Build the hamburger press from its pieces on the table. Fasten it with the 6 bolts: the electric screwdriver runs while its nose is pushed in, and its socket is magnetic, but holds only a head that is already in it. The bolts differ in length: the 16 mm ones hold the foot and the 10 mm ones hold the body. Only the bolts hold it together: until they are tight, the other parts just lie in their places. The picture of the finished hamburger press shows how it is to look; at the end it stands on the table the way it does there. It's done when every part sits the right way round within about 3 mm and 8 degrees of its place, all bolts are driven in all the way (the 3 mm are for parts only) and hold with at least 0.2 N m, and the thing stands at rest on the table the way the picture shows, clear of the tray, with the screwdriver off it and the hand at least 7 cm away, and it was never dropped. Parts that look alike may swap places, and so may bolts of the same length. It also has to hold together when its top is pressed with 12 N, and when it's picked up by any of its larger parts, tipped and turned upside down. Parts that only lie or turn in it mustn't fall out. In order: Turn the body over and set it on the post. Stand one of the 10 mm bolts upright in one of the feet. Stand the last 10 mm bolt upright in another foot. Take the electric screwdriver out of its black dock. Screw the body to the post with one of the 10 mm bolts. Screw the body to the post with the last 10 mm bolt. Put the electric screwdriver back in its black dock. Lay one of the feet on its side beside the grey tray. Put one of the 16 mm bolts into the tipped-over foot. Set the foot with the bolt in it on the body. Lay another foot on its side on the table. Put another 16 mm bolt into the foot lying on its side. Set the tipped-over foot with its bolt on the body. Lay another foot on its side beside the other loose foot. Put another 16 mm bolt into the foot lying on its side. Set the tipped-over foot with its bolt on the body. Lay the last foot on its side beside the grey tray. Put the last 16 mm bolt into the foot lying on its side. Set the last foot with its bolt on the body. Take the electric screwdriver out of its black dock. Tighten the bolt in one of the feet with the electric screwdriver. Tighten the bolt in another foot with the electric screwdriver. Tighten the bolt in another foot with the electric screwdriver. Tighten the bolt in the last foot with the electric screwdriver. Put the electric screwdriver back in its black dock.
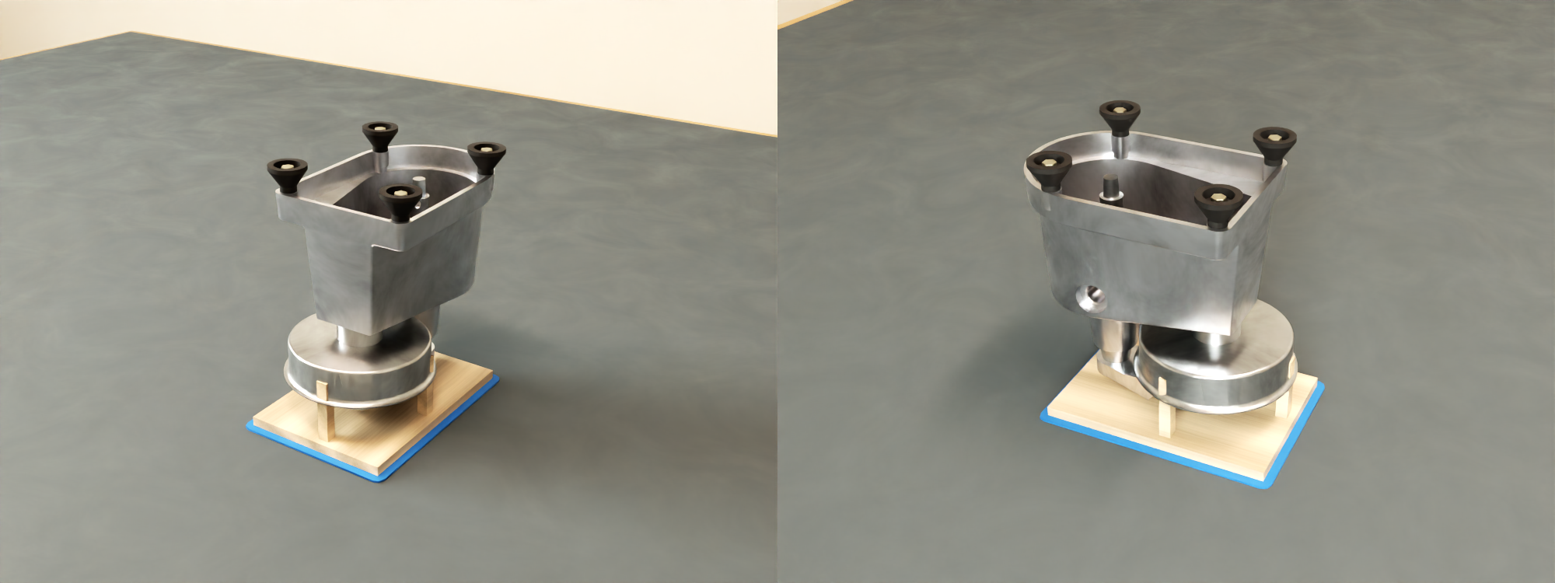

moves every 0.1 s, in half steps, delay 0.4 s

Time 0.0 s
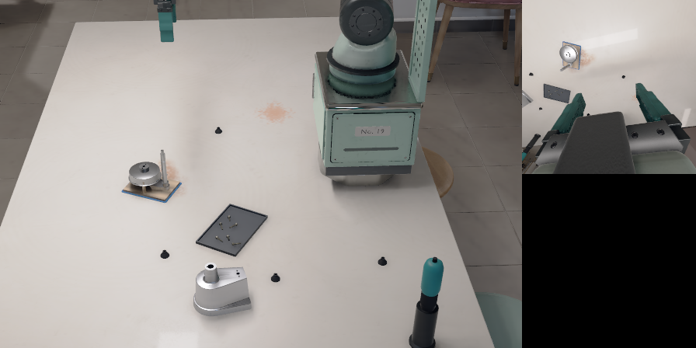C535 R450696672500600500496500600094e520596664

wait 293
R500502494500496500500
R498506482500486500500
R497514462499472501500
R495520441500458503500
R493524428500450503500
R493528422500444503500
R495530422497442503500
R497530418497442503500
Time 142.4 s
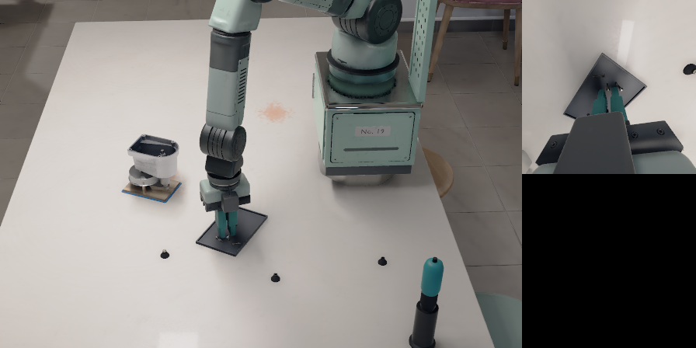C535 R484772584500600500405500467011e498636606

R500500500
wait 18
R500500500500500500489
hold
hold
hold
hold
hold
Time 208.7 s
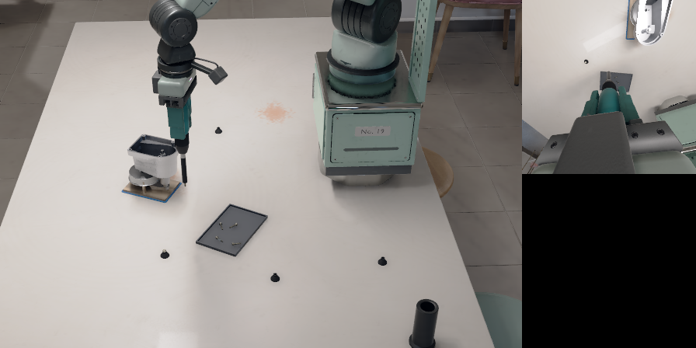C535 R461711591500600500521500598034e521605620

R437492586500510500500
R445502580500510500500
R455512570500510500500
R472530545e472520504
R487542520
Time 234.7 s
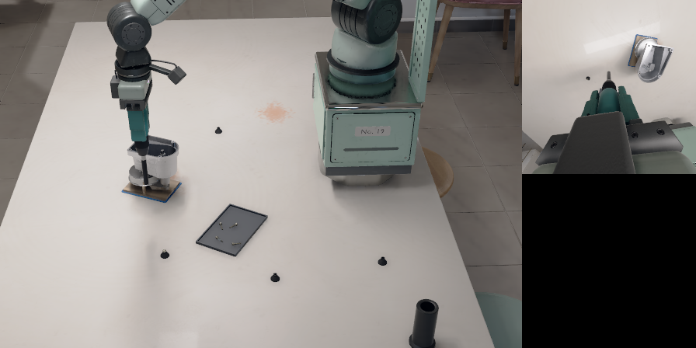C535 R442717591500600500501500600034e507616618

R515552460500488500500e496538466
R508538480
R503522494
R501508499
hold
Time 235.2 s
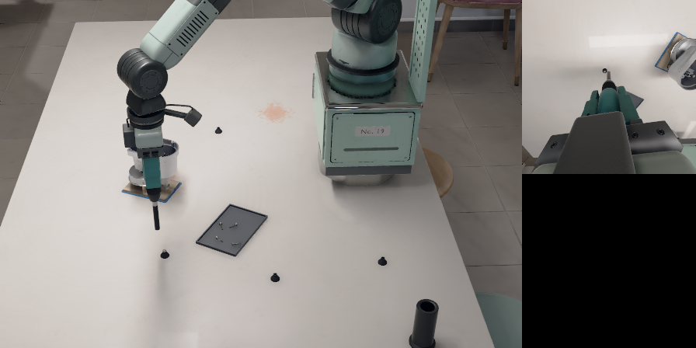C535 R450730570500600500480500598034e506626607

R500498500500498500500
hold
hold
hold
hold
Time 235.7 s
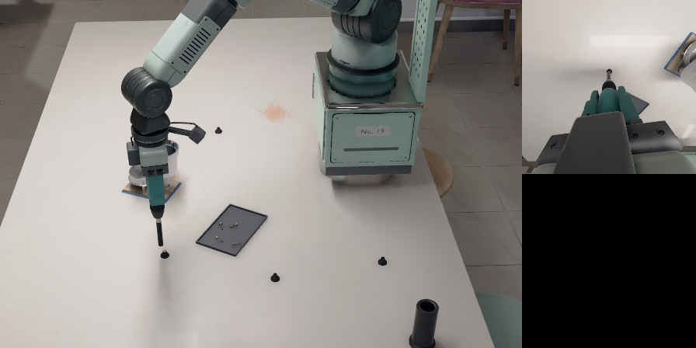C535 R451736567499600500478500597034e506629604

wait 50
R500500500
R501502501
R504506501
R506508503
R507508501
R504508501
R504508501
R501506501
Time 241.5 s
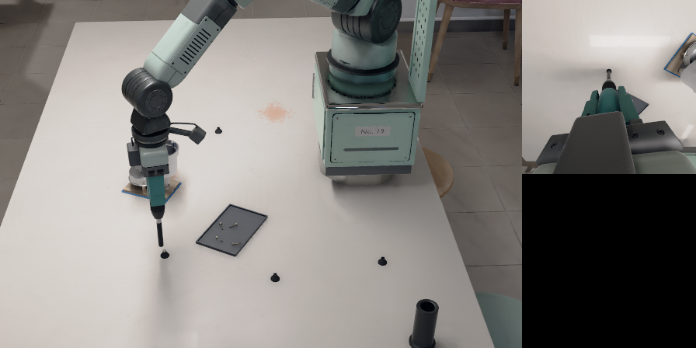C535 R451736567499600500477500597034e506629604

R500504500
hold
R500502500
R500502500
R500504500
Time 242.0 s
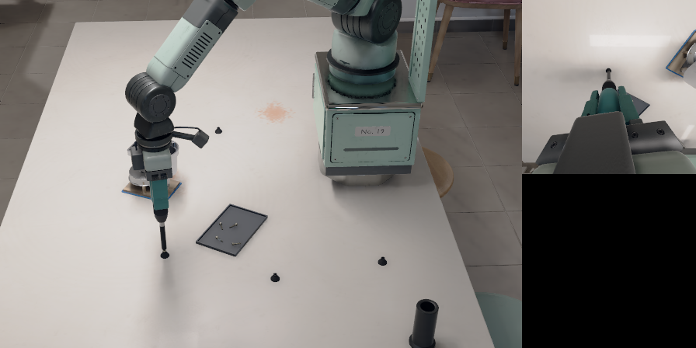C535 R452739568499600500477500597034e506630604

R500498500
hold
hold
hold
hold
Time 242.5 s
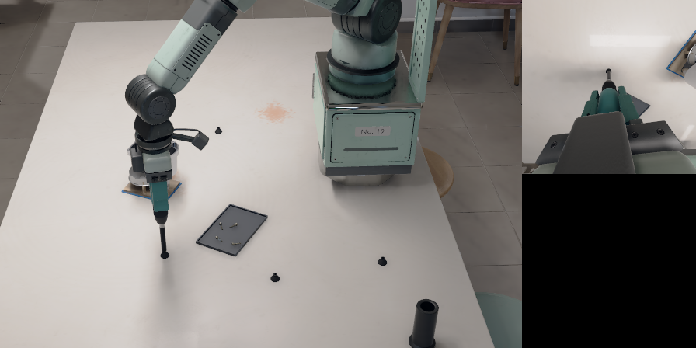C535 R452740568499600500477500597034e505630604

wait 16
R500500500
R500502500
R500504500
hold
R500508500
hold
R500510500
R499510501
R499512501
R500512500
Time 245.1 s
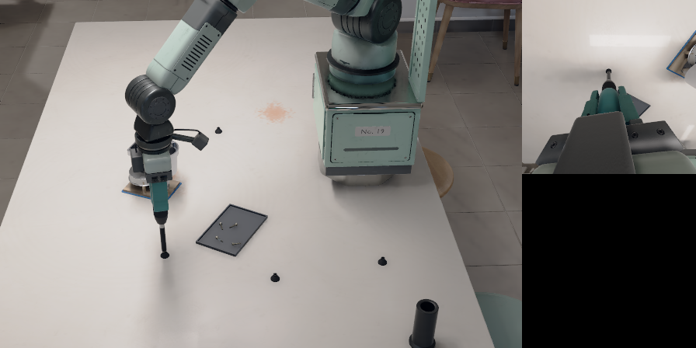C535 R452740568499600500477500597034e505630603

R501512501
R501512501
hold
hold
hold
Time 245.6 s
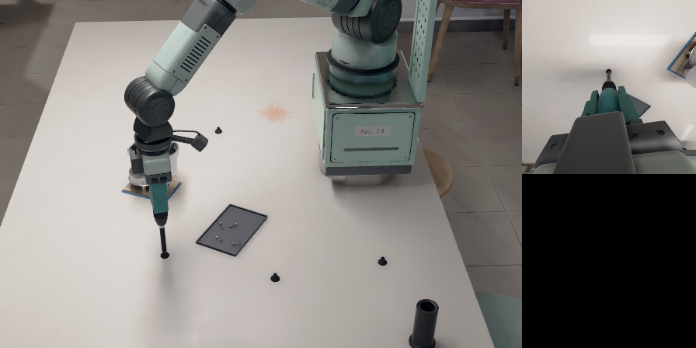C535 R452741568500600500477500597034e505631603

hold
hold
hold
hold
hold
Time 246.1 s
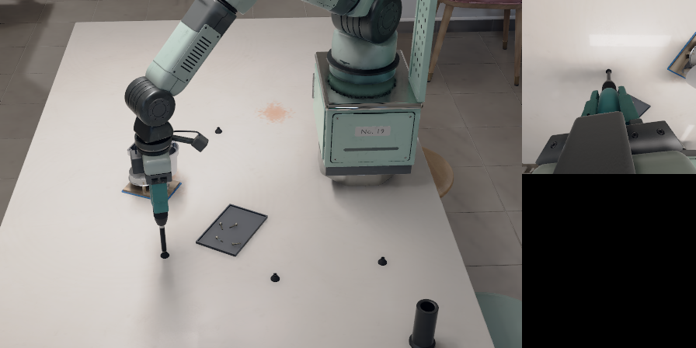C535 R452741568500600500477500597034e505631603

hold
hold
hold
hold
hold
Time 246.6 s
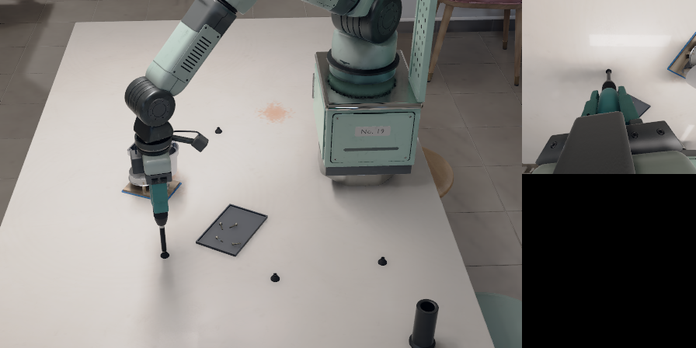C535 R452741568500600500477500597034e505631603

hold
hold
hold
hold
hold
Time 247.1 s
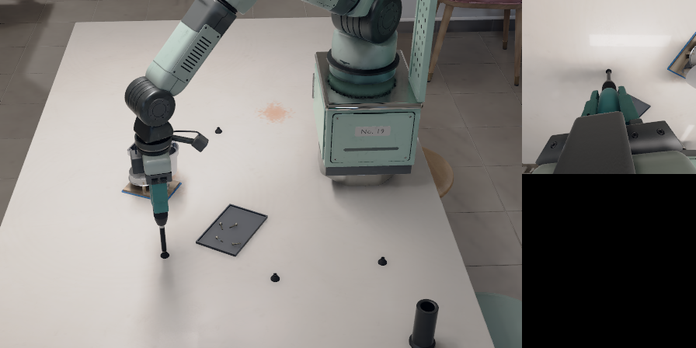C535 R452741568500600500477500597034e505631603

hold
hold
hold
hold
hold
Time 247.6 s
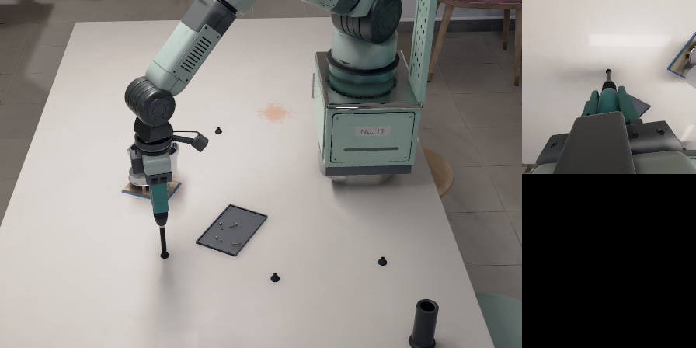C535 R452741568500600500477500597034e505631603

hold
hold
hold
hold
hold
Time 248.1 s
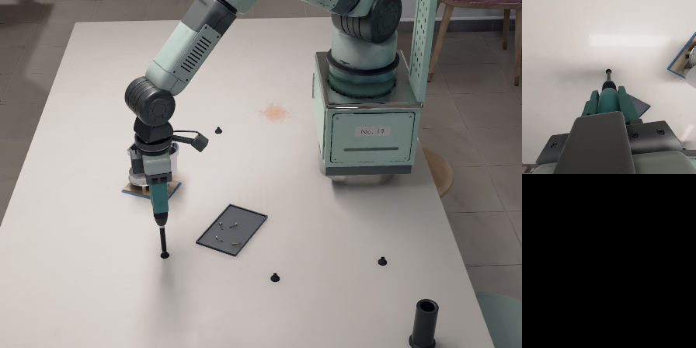C535 R452741568500600500477500597034e505631603

hold
hold
hold
hold
hold
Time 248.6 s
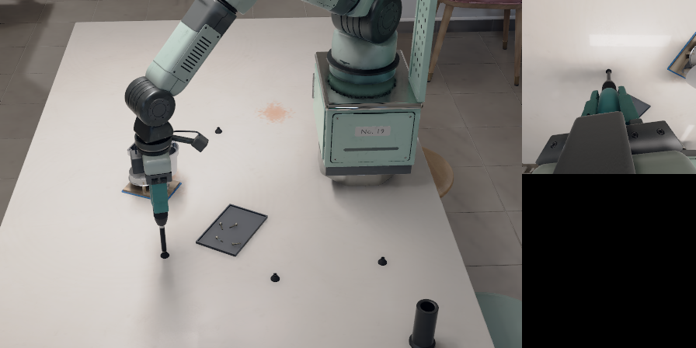C535 R452741568500600500477500597034e505631603

hold
hold
hold
hold
hold
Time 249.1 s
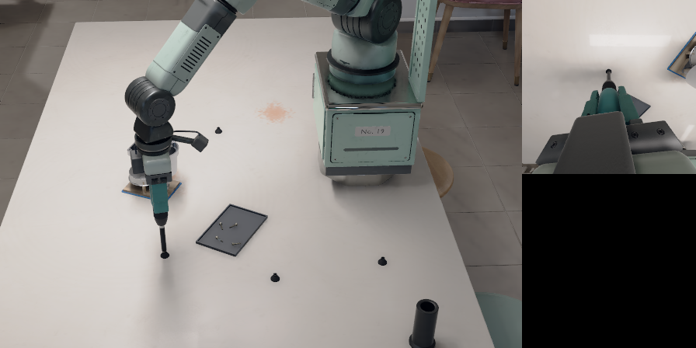C535 R452741568500600500477500597034e505631603

hold
hold
hold
hold
hold
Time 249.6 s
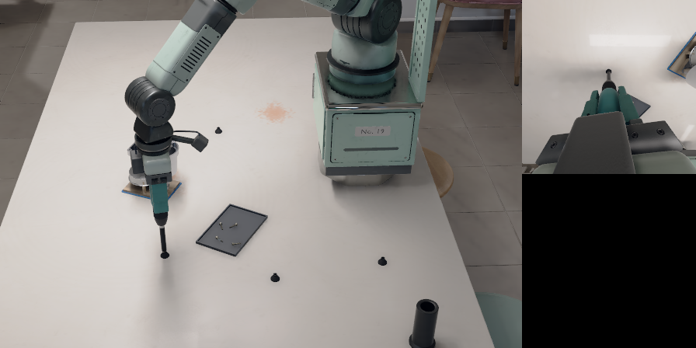C535 R452741568500600500477500597034e505631603

hold
hold
hold
hold
hold
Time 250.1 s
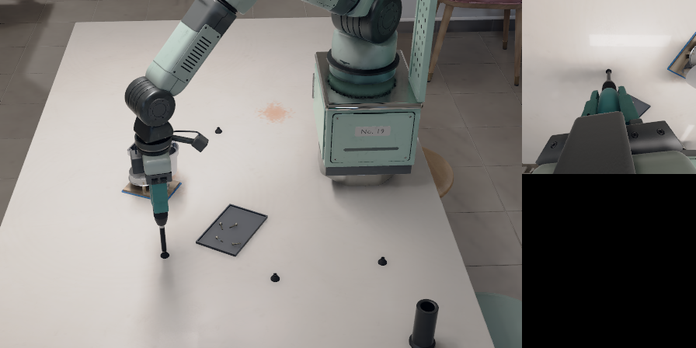C535 R452741568500600500477500597034e505631603

hold
hold
hold
hold
hold
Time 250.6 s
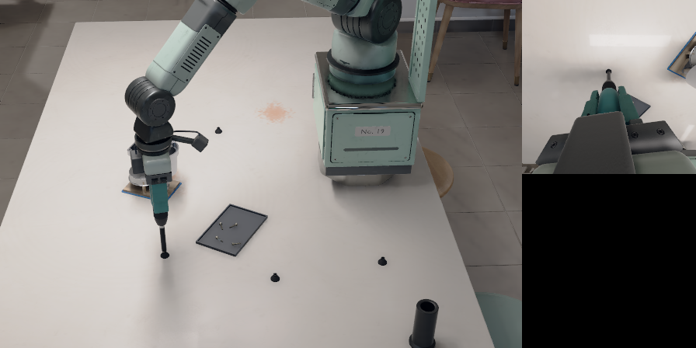C535 R452741568500600500477500597034e505631603

hold
hold
R499510501
hold
hold
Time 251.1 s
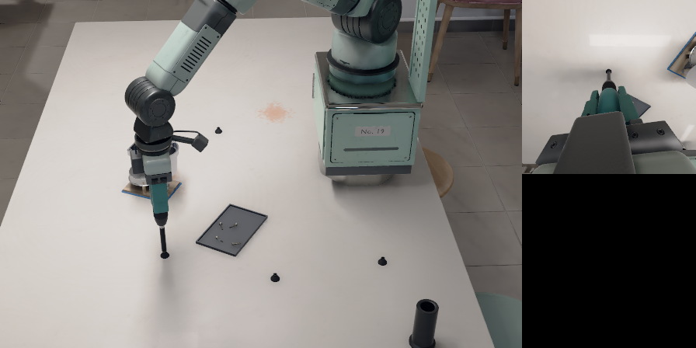C535 R452741568500600500477500597034e505631603

hold
hold
hold
hold
hold
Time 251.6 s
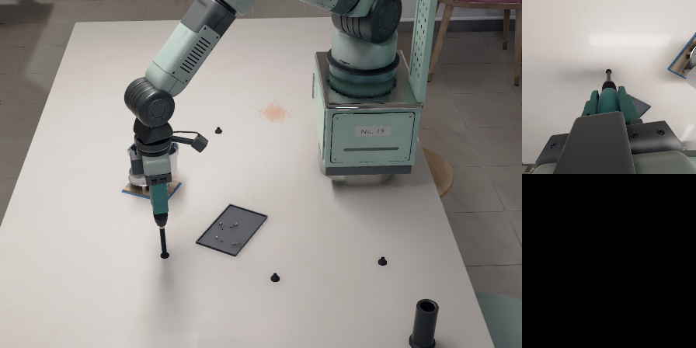C535 R452741568500600500477500597034e505631603

hold
hold
hold
hold
hold
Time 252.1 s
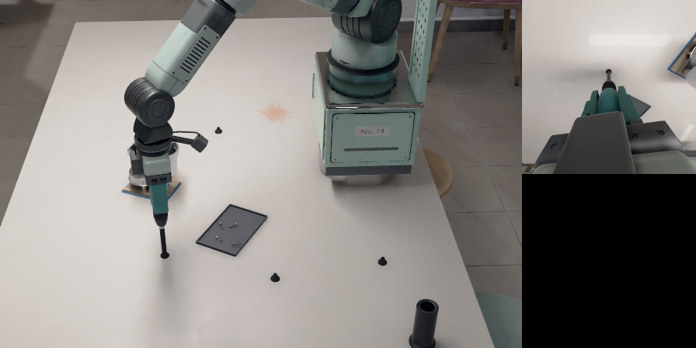C535 R452741568500600500477500597034e505631603

hold
hold
hold
hold
hold
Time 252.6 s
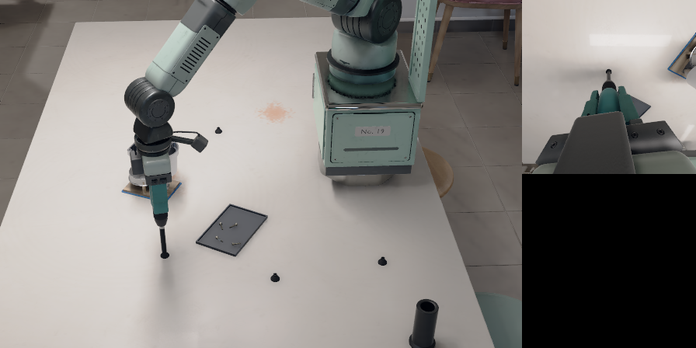C535 R452741568500600500477500597034e505631603

hold
hold
hold
hold
hold
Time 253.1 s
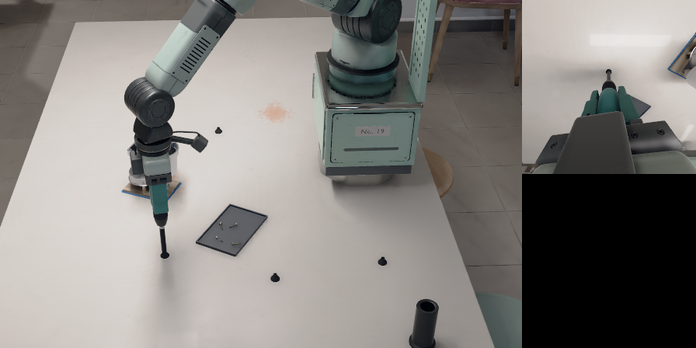C535 R452741568500600500477500597034e505631603

hold
hold
hold
hold
hold
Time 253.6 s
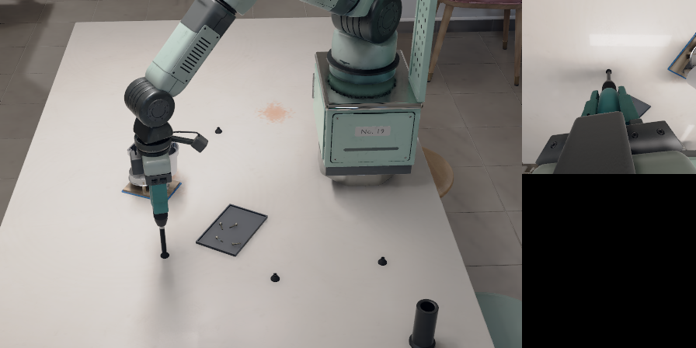C535 R452741568500600500477500597034e505631603

hold
hold
hold
hold
hold
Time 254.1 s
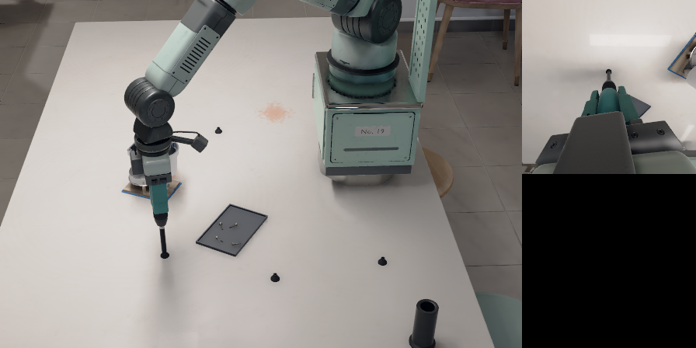C535 R452741568500600500477500597034e505631603

hold
hold
hold
hold
hold
